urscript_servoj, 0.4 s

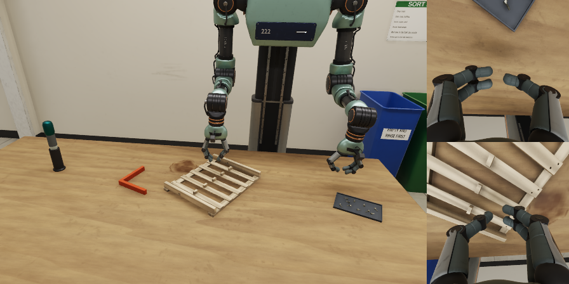R joints -15 0 105 -1 -90 89, 331 -243 70, 0 -2 -100, 1 -100 2, 16, tips 0 -17 145, 12 16 146, -12 16 146. L joints -9 5 96 9 -92 97, 348 250 57, -8 -7 -99, 12 -99 6, 16, tips 0 17 130, 12 -16 131, -12 -16 130. Torso joints 864. Base. Camera 1303 -125 605, -90 -11 -43, -13 99 1
servoj([-0.2643, 0.0063, 1.8280, -0.0092, -1.5636, 1.5615]) # right
rq_move(222) # right
set_thumb([0.000, -0.017, 0.145]) # right
set_index([0.012, 0.016, 0.146]) # right
set_middle([-0.012, 0.016, 0.146]) # right
servoj([-0.1503, 0.0845, 1.6833, 0.1522, -1.6123, 1.6987]) # left
rq_move(223) # left
set_thumb([0.000, 0.017, 0.130]) # left
set_index([0.012, -0.016, 0.131]) # left
set_middle([-0.012, -0.016, 0.130]) # left
set_torso([0.864])
set_base([0.000, 0.000, 0.0000])

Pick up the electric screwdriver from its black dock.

servoj([-0.2642, 0.0025, 1.8290, -0.0127, -1.5647, 1.5602]) # right
set_middle([-0.012, 0.017, 0.146]) # right
servoj([-0.1503, 0.0881, 1.6818, 0.1550, -1.6111, 1.6987]) # left
rq_move(222) # left
set_base([0.000, -0.109, 0.0001])
